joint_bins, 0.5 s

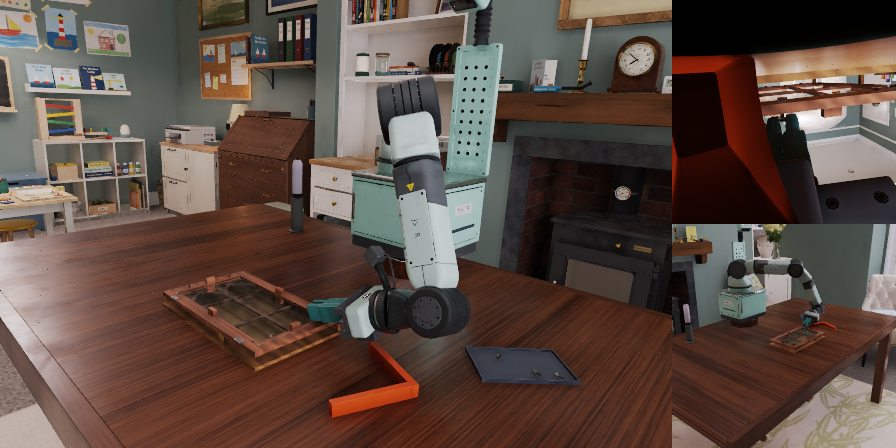R joints -34 83 13 73 -65 96 -22, 434 115 53, 16 -95 -27, 98 19 -9, 6. Camera 949 649 395, -70 -67 -25, -70 71 3

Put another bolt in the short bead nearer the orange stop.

128 128 128 128 128 128 128 56
